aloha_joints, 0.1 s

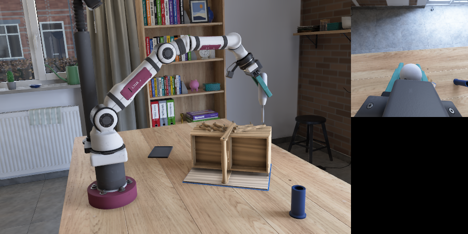R joints -8 44 48 -30 67 3, 636 48 305, 54 -10 -84, -17 -98 0, 33. Camera -18 -1036 523, 24 94 -23, 96 -26 -6
[-0.140, 0.760, 0.837, -0.521, 1.168, 0.057, 0.42]

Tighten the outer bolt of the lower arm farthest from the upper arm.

[-0.170, 0.662, 0.983, -0.528, 1.117, 0.120, 0.01]
